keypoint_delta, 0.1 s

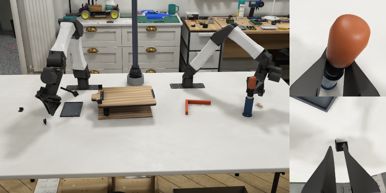R -436 793 1427, -33 89 -32, 71 2 -70, 18. L 507 702 1484, -48 45 -76, -85 0 53, 29. Camera 835, 0 44 90, 100 0 0

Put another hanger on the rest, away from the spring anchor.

R486511497495498502492497500 L500500500509500495492499506
